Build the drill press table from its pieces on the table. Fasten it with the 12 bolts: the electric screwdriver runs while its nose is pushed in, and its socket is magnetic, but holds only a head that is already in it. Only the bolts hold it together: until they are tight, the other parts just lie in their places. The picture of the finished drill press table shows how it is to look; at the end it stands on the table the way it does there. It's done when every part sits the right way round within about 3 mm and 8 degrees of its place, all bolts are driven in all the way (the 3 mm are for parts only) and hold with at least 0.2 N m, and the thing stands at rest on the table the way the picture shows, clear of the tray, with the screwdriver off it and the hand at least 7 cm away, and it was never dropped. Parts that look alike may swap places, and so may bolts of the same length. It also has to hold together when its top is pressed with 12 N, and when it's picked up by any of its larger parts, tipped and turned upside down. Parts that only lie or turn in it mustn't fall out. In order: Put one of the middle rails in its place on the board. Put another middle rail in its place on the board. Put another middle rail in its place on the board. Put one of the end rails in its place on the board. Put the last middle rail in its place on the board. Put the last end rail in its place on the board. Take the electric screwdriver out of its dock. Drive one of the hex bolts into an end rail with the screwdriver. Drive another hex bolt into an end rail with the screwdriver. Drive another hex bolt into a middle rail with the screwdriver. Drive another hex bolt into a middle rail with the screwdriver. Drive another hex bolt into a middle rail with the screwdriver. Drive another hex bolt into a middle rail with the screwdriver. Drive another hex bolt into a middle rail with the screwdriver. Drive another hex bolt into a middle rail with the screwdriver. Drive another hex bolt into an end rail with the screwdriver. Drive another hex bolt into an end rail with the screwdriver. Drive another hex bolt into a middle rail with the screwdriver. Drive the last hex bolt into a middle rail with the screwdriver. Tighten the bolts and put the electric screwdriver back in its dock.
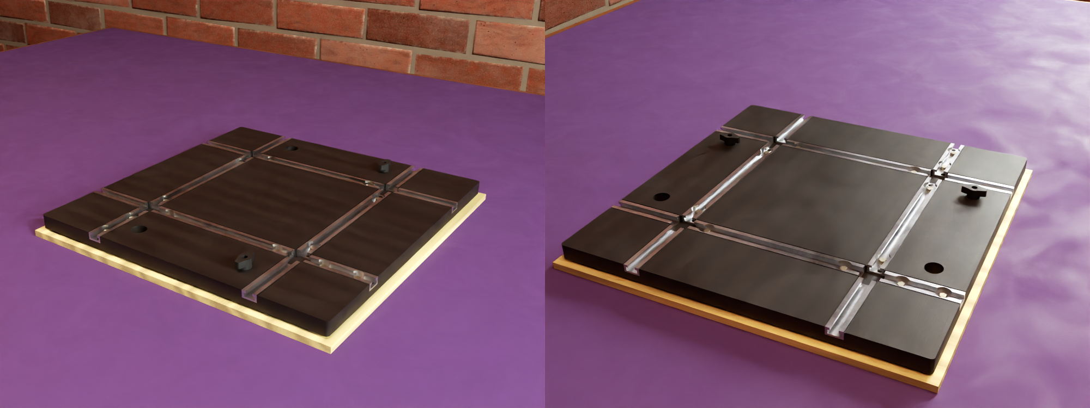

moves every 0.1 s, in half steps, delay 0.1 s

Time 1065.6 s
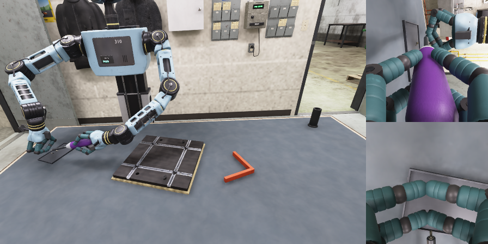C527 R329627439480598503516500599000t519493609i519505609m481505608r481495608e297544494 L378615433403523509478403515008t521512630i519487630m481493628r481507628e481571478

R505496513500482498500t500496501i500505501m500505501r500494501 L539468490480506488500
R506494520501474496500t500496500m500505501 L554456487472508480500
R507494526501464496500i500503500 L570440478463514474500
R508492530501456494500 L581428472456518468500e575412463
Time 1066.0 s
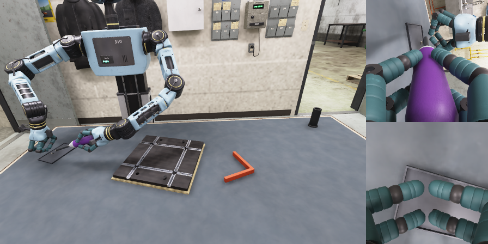C527 R330627441482598501505500600004t519489609i519510609m481510609r481490609e296543495 L384610430406532509471408527008t521512630i519487630m481493628r481507628e487567476

R507494534501452494500 L587424467452522465500
R509498537501448494500 L589424466451526463500
R508502539501448494500 L587426465451530461500
R509504537499450494500 L585428465451534459500
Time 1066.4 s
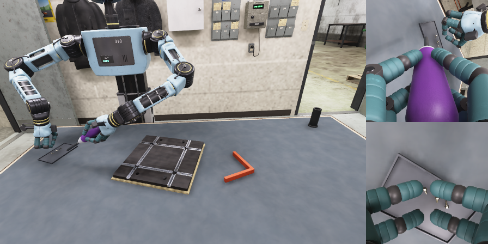C527 R331626447485599497477500597006t519489609i519511609m481511609r481489609e293541499 L398599425416553509459426554008t521512630i519487630m481493628r481507628e500552471

R508508532499456496500 L581434466453538460500
R506512528498462498500 L579442465456540458500
R506518522500470498500 L575448465458542458500e502432480
R503522517500478498500 L573452464462544459500
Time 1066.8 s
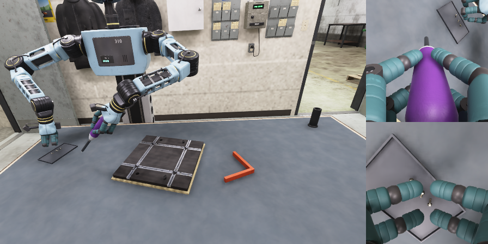C527 R332628451488599493454501589006t519489609i519511609m481511609r481489609e291539503 L412590419432573508460454579008t521512630i519487630m481494628r481507628e505539468

R502524511 L571458464464546458500
R501524506 L569462463468548459500
R501520504 L567468463470550457500
R501514504e504502491 L565474463474552458500
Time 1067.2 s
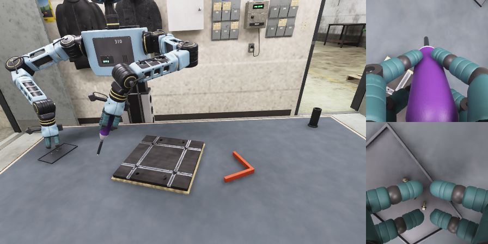C527 R332632453490599493447501585006t519489609i519511609m481511609r481489609e291540504 L424584413453588506475480595008t521512630i519487630m481494628r481507628e504529465

L563482464476554456500
L562488466480554457500
L560496470484552460500e461472482
R502500502e503500496 L555504471489548463500
